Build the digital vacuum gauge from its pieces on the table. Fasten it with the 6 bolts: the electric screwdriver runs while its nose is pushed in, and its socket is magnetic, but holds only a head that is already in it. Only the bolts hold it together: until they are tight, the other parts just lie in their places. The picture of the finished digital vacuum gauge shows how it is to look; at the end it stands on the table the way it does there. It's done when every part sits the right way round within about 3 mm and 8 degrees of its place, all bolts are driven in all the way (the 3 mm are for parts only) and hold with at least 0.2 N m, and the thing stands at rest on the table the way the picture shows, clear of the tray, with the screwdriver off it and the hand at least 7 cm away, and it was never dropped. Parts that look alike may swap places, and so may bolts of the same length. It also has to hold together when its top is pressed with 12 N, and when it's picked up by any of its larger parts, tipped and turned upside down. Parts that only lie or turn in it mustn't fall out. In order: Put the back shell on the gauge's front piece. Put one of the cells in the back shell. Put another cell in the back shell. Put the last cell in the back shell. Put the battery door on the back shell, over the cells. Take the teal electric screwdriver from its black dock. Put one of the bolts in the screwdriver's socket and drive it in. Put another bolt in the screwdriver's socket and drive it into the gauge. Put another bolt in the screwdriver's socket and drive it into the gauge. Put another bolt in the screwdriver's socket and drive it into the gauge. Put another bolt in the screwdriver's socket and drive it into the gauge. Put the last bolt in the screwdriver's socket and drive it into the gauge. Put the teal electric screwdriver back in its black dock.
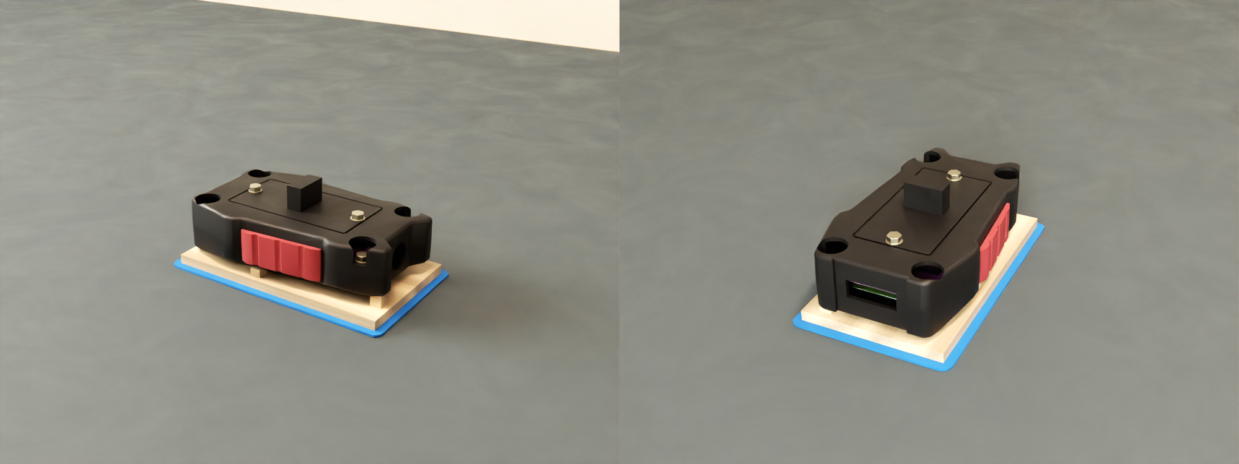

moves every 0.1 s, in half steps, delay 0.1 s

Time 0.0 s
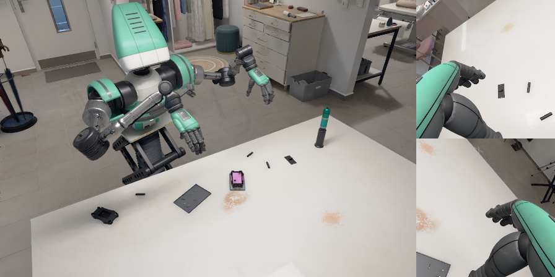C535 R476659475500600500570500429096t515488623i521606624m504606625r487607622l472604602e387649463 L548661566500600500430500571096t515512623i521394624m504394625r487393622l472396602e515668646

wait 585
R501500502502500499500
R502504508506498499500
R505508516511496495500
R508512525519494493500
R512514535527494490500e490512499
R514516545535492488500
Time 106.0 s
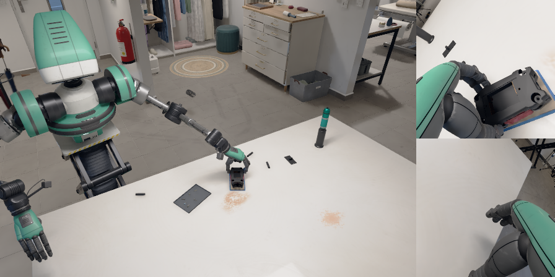C535 R345717409500600500562500422096t515488623i521606624m504606625r487607622l472604602e252672464 L522731516501600504400501494058t516491624i524417625m506418625r490457556l478458551e447689582

L501500502504502500500
L500500500504496500500t500479498
L499500498504490500500
hold
L500500500500500500500
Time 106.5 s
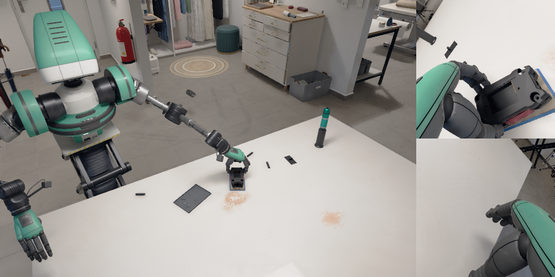C535 R345717409500600500562500422096t515488623i521606624m504606625r487607622l472604602e252672464 L522731516501600508400502491058t515491624i524417625m506418625r490457556l478458551e447689580

L501500502500504500500
hold
hold
hold
hold
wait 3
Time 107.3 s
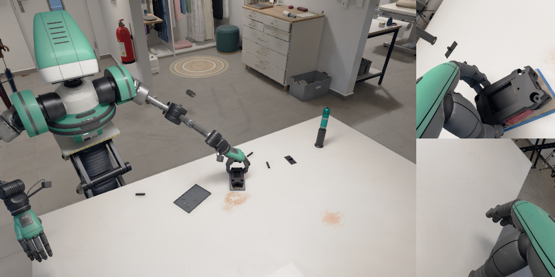C535 R345717409500600500562500422096t515488623i521606624m504606625r487607622l472604602e252672464 L522731516501600508400502493058t515491624i524417625m506418625r490457556l478458551e447689580

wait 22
Lt502479498
hold
hold
L499498498
L499496498501500502500
hold
L500502500
hold
L500502500500498500500
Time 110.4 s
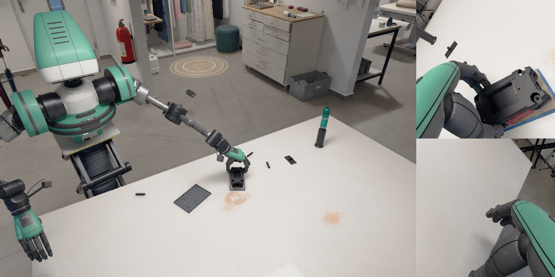C535 R345717409500600500562500422096t515488623i521606624m504606625r487607622l472604602e252672464 L522731516500600508400501493058t515491624i524417625m506418625r490457556l478458551e447688580

L500500500502496499500
L500502500504498500500
L500502500506500501500
L501500502507502500500
L501500502507504500500
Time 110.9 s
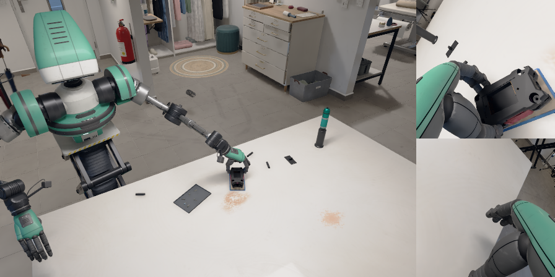C535 R345717409500600500562500422096t515488623i521606624m504606625r487607622l472604602e252672464 L522731516500599511400501492058t515491624i524417625m506418625r490457556l478458551e447688578

L500500500506506499500
L500500500504504500500
L498500501504500500500
L497500499504494500500t500480498
L499500498504490500500
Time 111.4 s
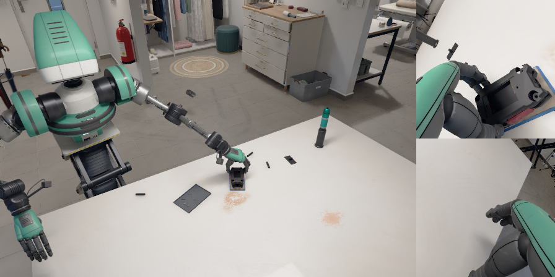C535 R345717409500600500562500422096t515488623i521606624m504606625r487607622l472604602e252672464 L522731516501599516400502494058t516491625i524417625m506418625r490457556l478458551e448688577

L499502498503494501500
L500502500500502500500t502480498m500509498
hold
L500502500500502500500
L500502500
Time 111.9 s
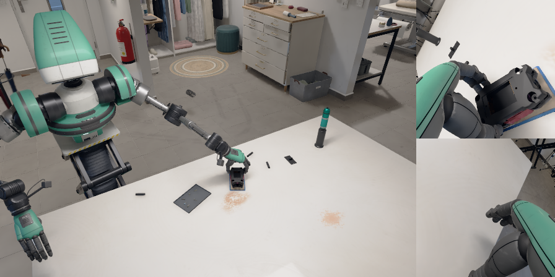C535 R345717409500600500562500422096t515488623i521606624m504606625r487607622l472604602e252672464 L522731516501599517400502493058t515490624i524417625m506418626r490457556l478458551e447688576

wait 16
Lt503480498
hold
hold
hold
Lt502480498
hold
hold
hold
hold
hold
hold
hold
hold
hold
L501500502496496500500
L502498503491494501500
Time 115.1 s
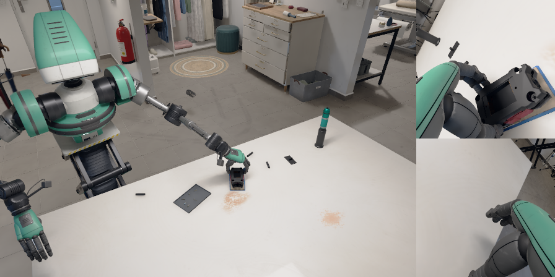C535 R345717409500600500562500422096t515488623i521606624m504606625r487607622l472604602e252672464 L522731516500599516400502492058t515490624i524417625m506418626r490457556l478458551e447688576

L501498502494502501500t503480498
L501498502500510500500
L500500500502504499500
L498500501503494501500
L500500500503494501500t501480498
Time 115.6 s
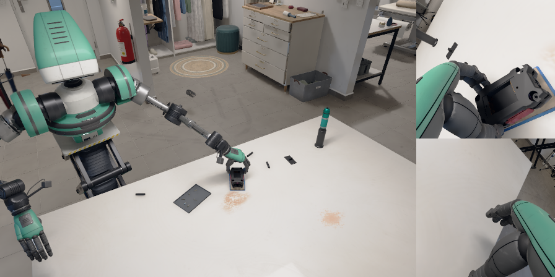C535 R345717409500600500562500422096t515488623i521606624m504606625r487607622l472604602e252672464 L522731516500599514400501493058t516490625i524417625m506418625r490457556l478458551e447688577

L500500500504498500500
L500500500503504498500
L502500499503506501500
L502500499503500501500
L502500499502492499500
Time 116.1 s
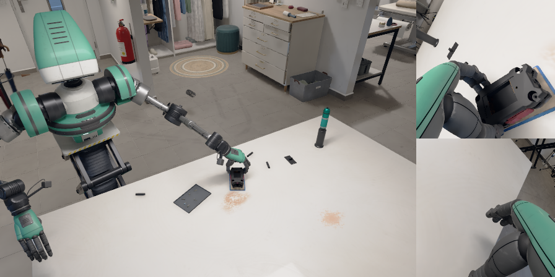C535 R345717409500600500562500422096t515488623i521606624m504606625r487607622l472604602e252672464 L522731516500599516400501494058t516491625i524417625m506418625r490457556l478458551e448688576

L501500502502496499500
L500500504503506501500
L499500503504506500500t503480498
L498502501504498500500
hold
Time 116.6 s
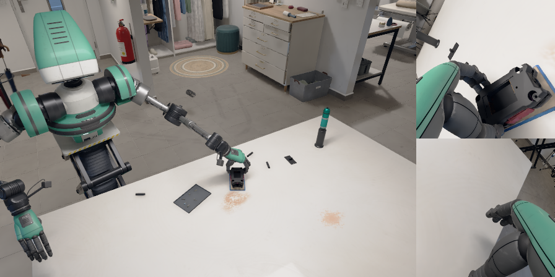C535 R345717409500600500562500422096t515488623i521606624m504606625r487607622l472604602e252672464 L522731516501598518400502494058t516491625i524417625m506418625r490457556l478458551e448688576

L498502501500498500500
hold
hold
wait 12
Lt501480497
hold
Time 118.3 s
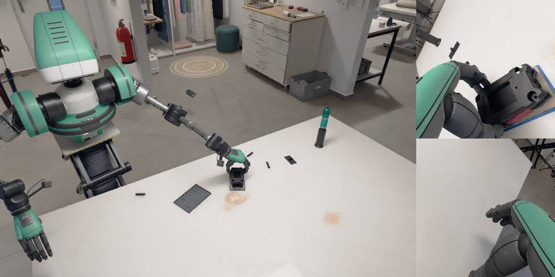C535 R345717409500600500562500422096t515488623i521606624m504606625r487607622l472604602e252672464 L522731516500598518400502493058t516491625i524417625m506418625r490457556l478458551e447688575

Lt501480498
L500500500
hold
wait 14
L500502504494502501500
L501500506489504502500
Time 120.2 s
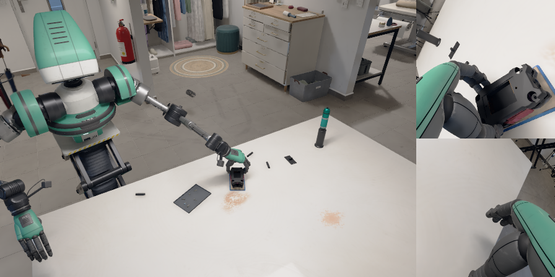C535 R345717409500600500562500422096t515488623i521606624m504606625r487607622l472604602e252672464 L522731516500598518400502493058t515490624i524417625m506418625r490457556l478458551e447688576

L500500504491500501500
L499498498497496499500
L498498497502494499500t500480498
L498498497503494501500
L498498501503502501500
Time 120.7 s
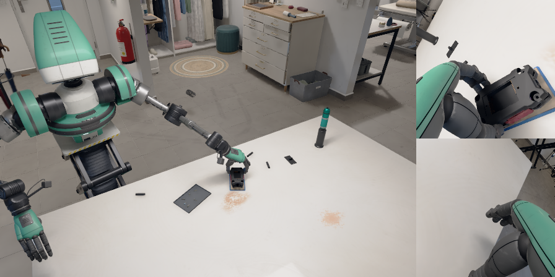C535 R345717409500600500562500422096t515488623i521606624m504606625r487607622l472604602e252672464 L522731516500599514400501492058t516490624i524417625m506418625r490457556l478458551e447688576

L499498503503510501500
L501498502503504501500
L502498499502492499500
L501498497502494499500
L499498498503502501500t500480498
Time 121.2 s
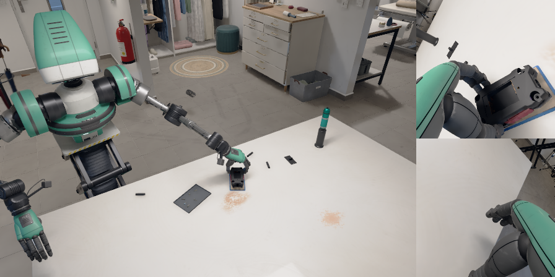C535 R345717409500600500562500422096t515488623i521606624m504606625r487607622l472604602e252672464 L522731515500599516400501491058t515490624i524417625m506418625r490457556l478458551e447688575

L498498501503506501500t501480498
L497498502502504499500
L497498502502496499500
L498498501503490501500
hold
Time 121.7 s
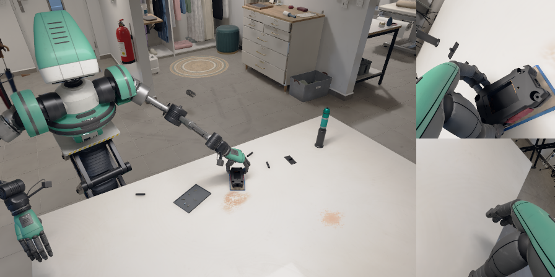C535 R345717409500600500562500422096t515488623i521606624m504606625r487607622l472604602e252672464 L522731516500598518400501493058t516490624i524416625m506418625r490457556l478458551e447688575

L497498499
Lm500510498
L498498501500498500500
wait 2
Lt502481498
hold
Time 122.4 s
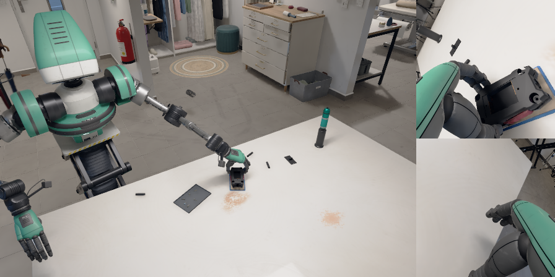C535 R345717409500600500562500422096t515488623i521606624m504606625r487607622l472604602e252672464 L522731515499598519401501490058t515490624i524416625m506418625r490457556l478458551e447687574

hold
hold
hold
hold
Lt503481498m499510498
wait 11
Lt503481498
hold
hold
hold
hold
hold
hold
hold
hold
L498498501497502499500t504481498
L499500498494506499500
L500500500494506499500
L500500500494498499500
L501502502497494499500t502480498
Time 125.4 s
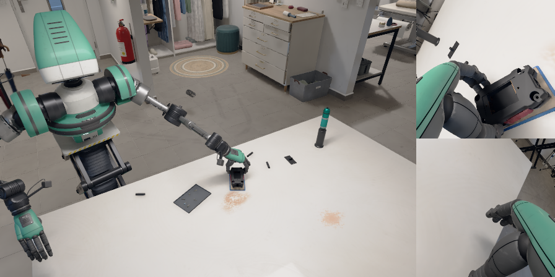C535 R345717409500600500562500422096t515488623i521606624m504606625r487607622l472604602e252672464 L522731516500599515400502492058t516490624i524416625m506418625r490457556l478458551e447688576

L501502502500500500500m500509499
L501502502500504500500
L499502503500502500500
L498502501500498500500
L499502498500494500500
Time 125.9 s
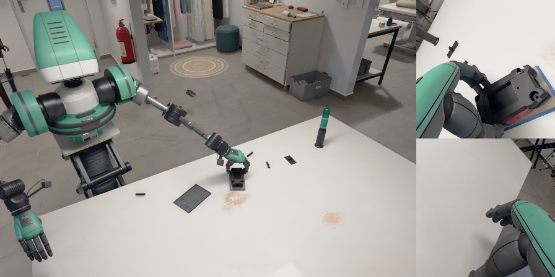C535 R345717409500600500562500422096t515488623i521606624m504606625r487607622l472604602e252672464 L522732516501599515400502493058t516490624i524417625m506418625r490457556l478458551e447688577

L500504500500496500500t501480498
L501504502500504500500
hold
L503502501500498500500
L502502499500494500500
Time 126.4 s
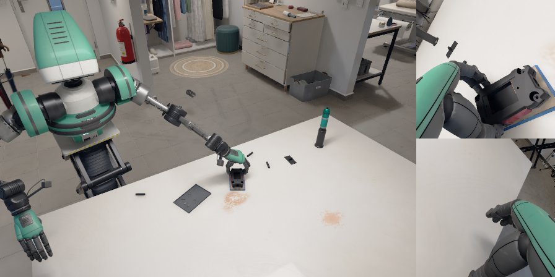C535 R345717409500600500562500422096t515488623i521606624m504606625r487607622l472604602e252672464 L522733516500599515400502492058t515490624i524417625m506418626r490457556l478458551e447689576

L502502499500498500500
L500502500500502500500
L498502501500504500500t503480498
L497502502
hold
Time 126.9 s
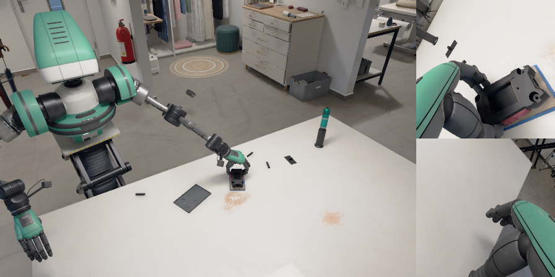C535 R345717409500600500562500422096t515488623i521606624m504606625r487607622l472604602e252672464 L522733516501599515400502493058t516490625i524417625m506418626r490457556l478458551e447689576

Lt501480498
hold
hold
hold
hold
Lt500480498
hold
hold
hold
hold
hold
hold
hold
hold
hold
hold
Lt500480498
hold
hold
hold
Lt499481498
hold
hold
hold
Lm501509498
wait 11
L498502501500502500500t499483498i499510499m500508498
Lt500493500i500504500m500503500
L501498502t500501500i500499500m500499500
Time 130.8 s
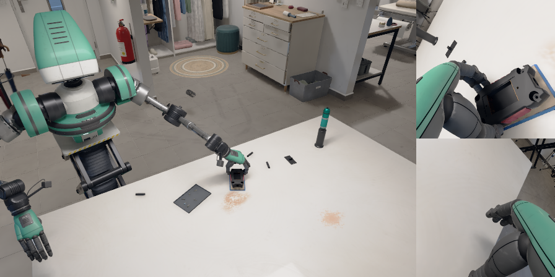C535 R345717409500600500562500422096t515488623i521606624m504606625r487607622l472604602e252672464 L522733516501599515400502493058t515490624i524416625m506418625r490457556l478458551e447689577

L500486500
L500470500t500502500i500499500m500499500e510488505
L500450500t500502500i500498500m500498500
L498440501t500504500i500496500m500495500
L499448498t499509500i500491500m500490500r500502503l500500503
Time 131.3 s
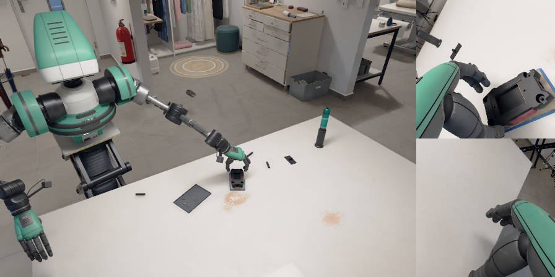C535 R345717409500600500562500422096t515488623i521606624m504606625r487607622l472604602e252672464 L522725516501599515400502494066t516494625i524413625m506414626r490457556l478458551e449686578

L499464498t499507500r500502506l500501504
L500482500r500502505l501503504
L500492500i499499500l501502504
L500498500r500500502l500500503
Lr500500502l500500503
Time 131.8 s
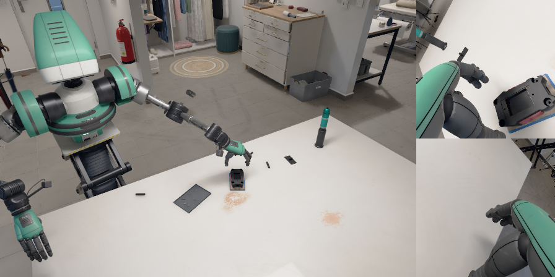C535 R345717409500600500562500422096t515488623i521606624m504606625r487607622l472604602e252672464 L522720516501599515400502494080t515501625i524405625m506406626r490460562l479461557e449685578

Lr500500502
Lr500500502
Lr500500502l500500501
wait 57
Lm500501500
Lt500502500i498497500m499513497
Lt500506500i495493500m498536483
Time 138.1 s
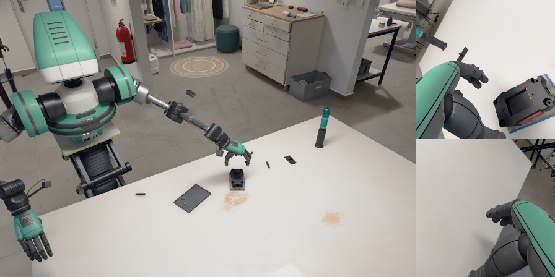C535 R345717409500600500562500422096t515488623i521606624m504606625r487607622l472604602e252672464 L522720516501599515400502494079t515502625i523404625m506410625r490460566l479461560e449685578

Lt500509499i493491499m499543464
Lt500508498i494493498m501533459
Li497497499m501514472
hold
Lm501501494
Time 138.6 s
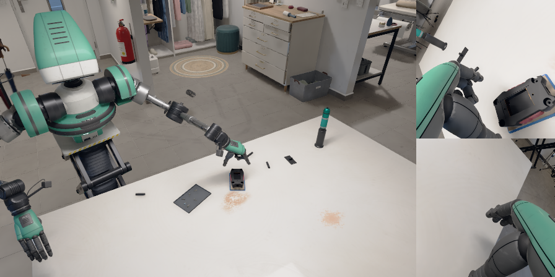C535 R345717409500600500562500422096t515488623i521606624m504606625r487607622l472604602e252672464 L522720516501599515400502494071t515512623i516395624m506456579r490460566l479461560e449685578

Lm500500495
hold
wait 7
Lt501496501i500501500
L485498495500506500500t500487502i499506502
L465498489498516501500t500485500i499511501
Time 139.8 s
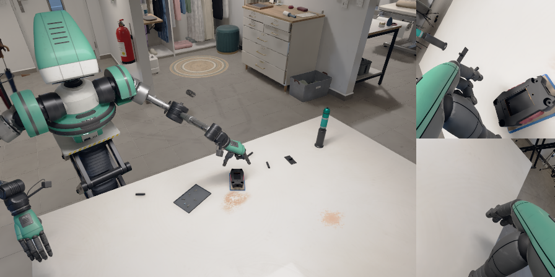C535 R345717409500600500562500422096t515488623i521606624m504606625r487607622l472604602e252672464 L522720515501599515400502494068t515510623i515396624m506456574r490460566l479461560e449685578

L437496485498528501500t500486494i500515498
L414494482496538500500t500488488i500511496
L400494479496546500500t501489485i500510489
L395494478497548502500t501490488i501511484e491504557
L392496477498546504500t501488494i501511488
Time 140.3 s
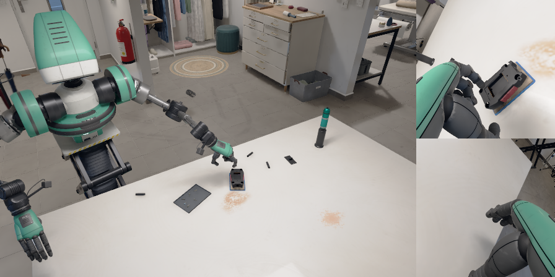C535 R345717409500600500562500422096t515488623i521606624m504606625r487607622l472604602e252672464 L503719511505599511403502524034t516486611i515417617m506456574r490460566l479461560e446689591

L392498477496546505500t501490498i501510494
L392498477496546505500t501490499i501509499
L390494481498548504500i501505500
L392496477498548504500i501505500
L397498474497546507500t500505500i501503499l500500499
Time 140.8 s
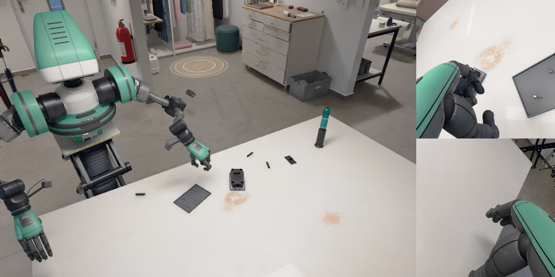C535 R345717409500600500562500422096t515488623i521606624m504606625r487607622l472604602e252672464 L475718505507600507421502561013t517472606i517431608m506457574r490460566l479461560e444689600

L398502471497546507500t500498498i501510496m501500497r500499498l500500498
L398502471497548507500t501489495i503516492r500500497l501500497
L395508475499546506500t502484494i503516493m500500497
L393514479498546504500t500503502i498493504m500500502r500500502l500500502e494506499
L399524480498544504500i497487507m500500503r500500502l500500502
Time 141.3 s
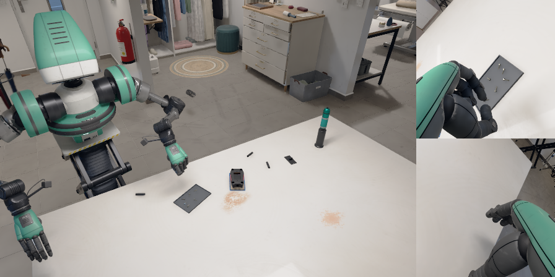C535 R345717409500600500562500422096t515488623i521606624m504606625r487607622l472604602e252672464 L451719498505600503448500586000t518463602i520447601m506457571r491460563l479461557e442691601

L409534481499542506500t499509504
L415540480499538506500r500500501l500500501
L419542479499536506500
L426546482499532503500
L433550483499528503500
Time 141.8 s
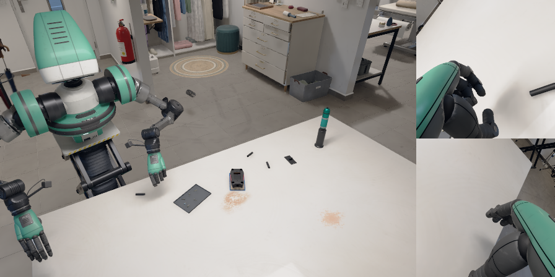C535 R345717409500600500562500422096t515488623i521606624m504606625r487607622l472604602e252672464 L425728492502600500485500599011t517472606i517435608m506457574r491460566l479461560e439696597

L447542486499524503500
L463530490499516503500
L480516494499510503500
hold
hold
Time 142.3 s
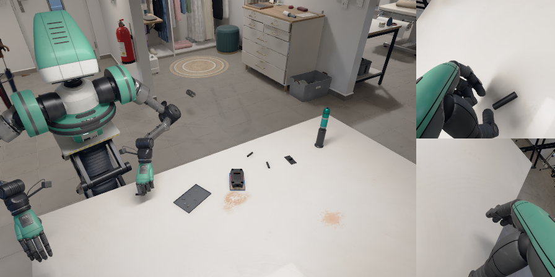C535 R345717409500600500562500422096t515488623i521606624m504606625r487607622l472604602e252672464 L415737489500600500501500600011t517472606i517435608m506457574r491460566l479461560e436699595

hold
hold
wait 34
L500504500
L499514498
L497522499
